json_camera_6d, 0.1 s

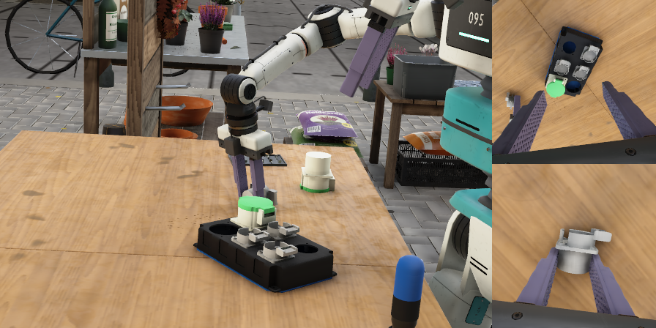R 12 77 1843, 11 91 40, 66 24 -71, 43. L 188 -135 1386, -37 84 39, -41 23 -88, 80. Base. Camera 1363, 6 -96 -27
{"right": {"position": [0.012, 0.077, 1.843], "rotation": [0.744, -0.343, 0.574, 0.659, 0.236, -0.714], "gripper": 0.043}, "left": {"position": [0.188, -0.135, 1.386], "rotation": [0.835, 0.484, -0.262, -0.411, 0.231, -0.882], "gripper": 0.080}, "base": [0.000, 0.000, 0.000]}

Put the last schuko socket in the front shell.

{"right": {"position": [0.012, 0.075, 1.843], "rotation": [0.744, -0.343, 0.574, 0.659, 0.235, -0.714], "gripper": 0.033}, "left": {"position": [0.188, -0.135, 1.386], "rotation": [0.835, 0.484, -0.262, -0.411, 0.231, -0.882], "gripper": 0.080}, "base": [0.000, 0.000, 0.000]}
